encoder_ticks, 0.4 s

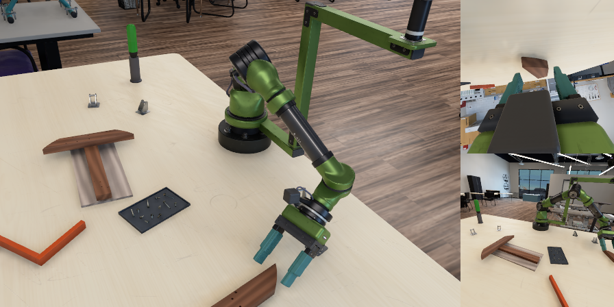R joints -55 59 40 86 -122 85 -80, 235 520 42, 74 16 -65, -21 98 0, 66. Camera 602 977 674, -42 -74 -54, -88 47 3
1421,2719,2508,3024,657,3019,1139,66

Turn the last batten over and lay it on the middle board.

1421,2734,2501,3007,653,3008,1137,66
